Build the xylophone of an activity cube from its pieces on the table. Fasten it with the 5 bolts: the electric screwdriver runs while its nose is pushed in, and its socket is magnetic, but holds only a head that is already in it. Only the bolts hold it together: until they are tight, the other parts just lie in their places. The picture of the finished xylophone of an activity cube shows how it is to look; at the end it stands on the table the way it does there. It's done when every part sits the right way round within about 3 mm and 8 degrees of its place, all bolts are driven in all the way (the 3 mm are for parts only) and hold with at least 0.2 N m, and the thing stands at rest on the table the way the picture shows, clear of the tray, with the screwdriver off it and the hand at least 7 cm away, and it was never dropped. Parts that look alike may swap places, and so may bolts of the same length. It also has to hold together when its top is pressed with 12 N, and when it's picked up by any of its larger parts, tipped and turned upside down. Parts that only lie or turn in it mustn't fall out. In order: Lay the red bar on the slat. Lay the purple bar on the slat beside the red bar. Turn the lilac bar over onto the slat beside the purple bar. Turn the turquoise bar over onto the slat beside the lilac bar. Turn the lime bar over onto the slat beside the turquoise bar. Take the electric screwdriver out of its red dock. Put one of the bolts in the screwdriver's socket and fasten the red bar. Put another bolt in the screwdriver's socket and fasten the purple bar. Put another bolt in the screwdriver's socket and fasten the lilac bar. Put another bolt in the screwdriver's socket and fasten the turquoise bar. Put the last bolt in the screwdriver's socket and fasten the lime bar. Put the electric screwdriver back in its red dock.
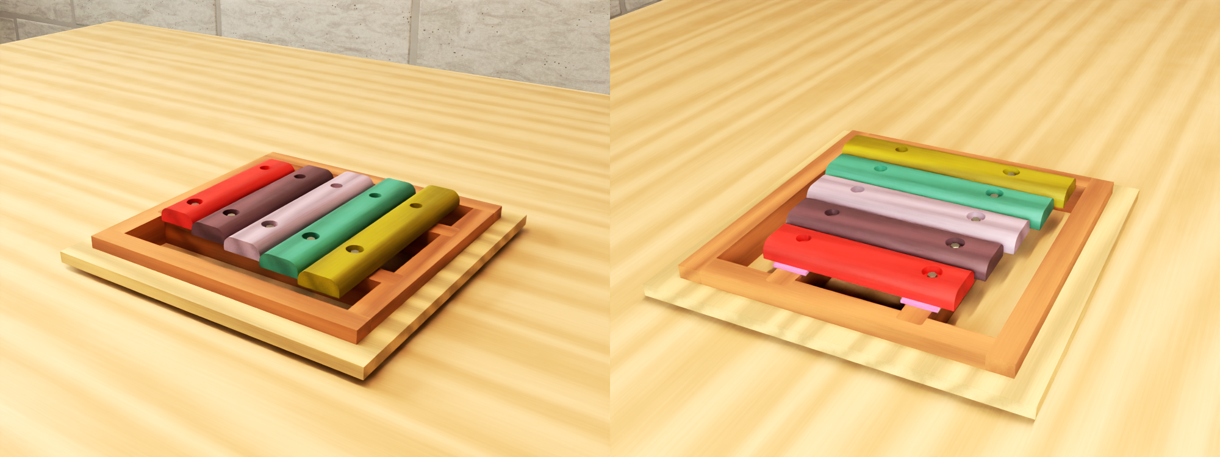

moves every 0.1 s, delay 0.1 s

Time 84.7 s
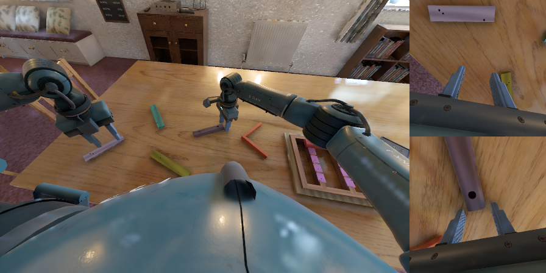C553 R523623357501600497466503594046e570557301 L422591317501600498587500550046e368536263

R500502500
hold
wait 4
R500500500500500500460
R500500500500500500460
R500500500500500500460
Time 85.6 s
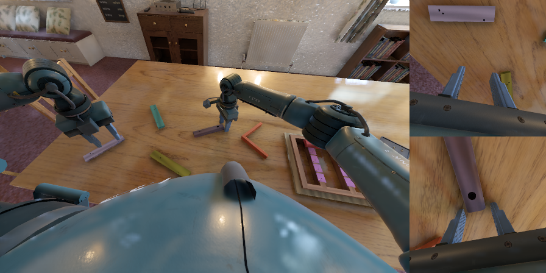C553 R523624357501600497466503594037e570557301 L422591317501600498587500550046e368536263

hold
hold
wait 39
R500498500
R500492499
R500483499
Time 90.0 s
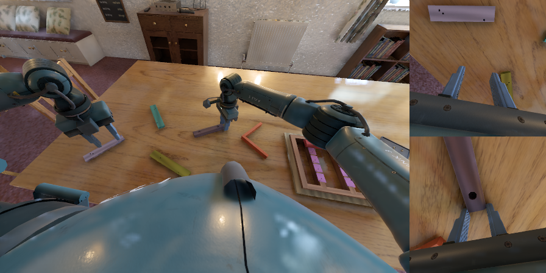C553 R523622357501600497466503594031e570557301 L422591317501600498587500550046e368536263

R501472500500501500500
R504467499500505500500
R511474495500515500500
R517484492500524500500
R522494489499530501500
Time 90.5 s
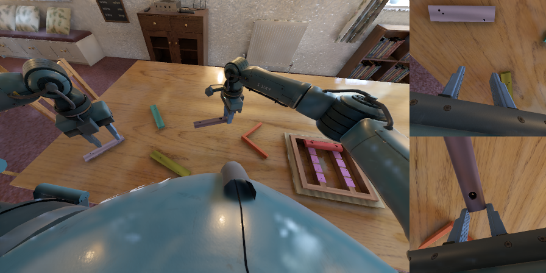C553 R527609355500600498486502599031e578551300 L422591317501600498587500550046e368536263

R524498488499534500500
R525500487500535500500
R524500487500535500500
R525501488500536500500
R525501488499536500500
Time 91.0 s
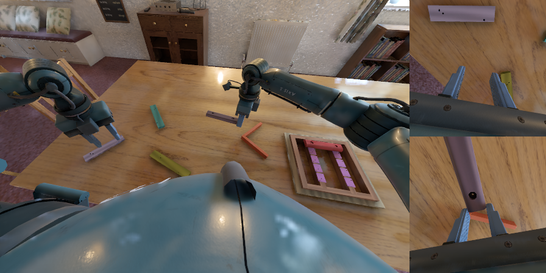C553 R540609348499600499549502587031e592553294 L422591317502600498587500550046e368536263

R525500487499536500500
R525500487500535500500
R525500488500535500500e521507484
R525500488500535500500
R525500488500536500500
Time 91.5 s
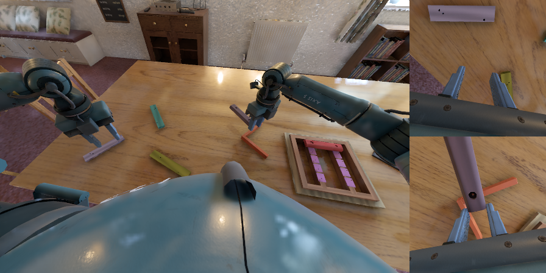C553 R553609342498600500593502538031e603556286 L422591317502600498587500550046e368536263

R525500488500535500500
R525501488499535500500
R524500488499535500500
R524500487500535500500
R525499487500535500500
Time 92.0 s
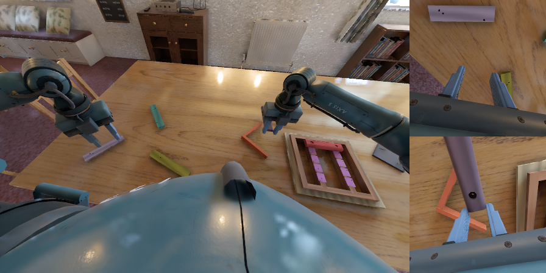C553 R566608336498600501596502473031e613557276 L422591317502600498587500550046e368536263

R525500488500535500500
R525500488500535500500
R525500488500535500500
R525500488499536500500
R524501488499535500500
